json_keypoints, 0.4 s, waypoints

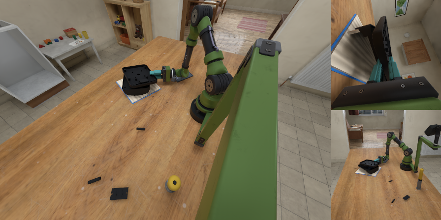R 398 -56 81, 79 61 2, 0 -4 100, 19. Camera 16 436 537, 29 -51 -81, -87 -49 0
{"arm": {"points": [303.6, -130.0, 78.3, 398.3, -55.7, 61.7, 398.3, -57.2, 100.6]}}

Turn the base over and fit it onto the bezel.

{"arm": {"points": [305.6, -128.5, 140.0, 398.0, -51.6, 133.9, 403.0, -58.8, 152.0]}}
